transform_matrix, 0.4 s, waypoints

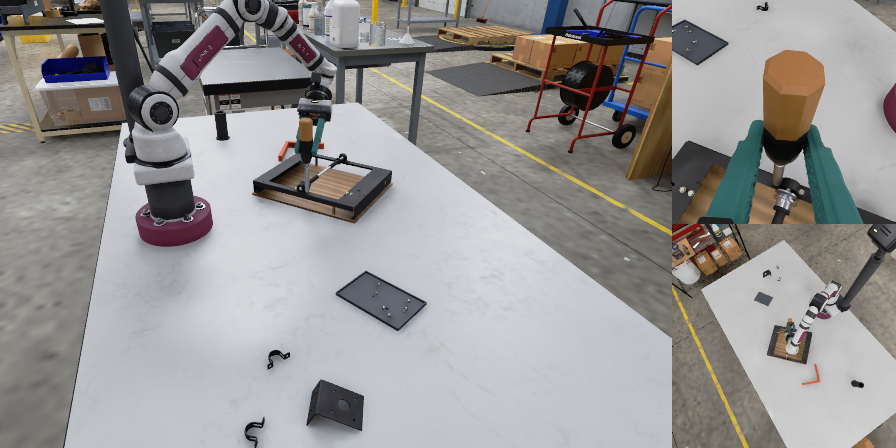R 327 -5 165, -41 -71 -57, -87 50 0, 30. Camera 53 -998 575, 29 81 -52, 94 -33 1
matrix: -0.281 -0.867 -0.412 0.327 -0.492 0.499 -0.714 -0.005 0.824 0.002 -0.566 0.165; gripper: 0.030

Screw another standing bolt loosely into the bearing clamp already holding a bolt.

matrix: -0.279 -0.867 -0.414 0.327 -0.491 0.499 -0.714 -0.005 0.825 0.004 -0.565 0.162; gripper: 0.000
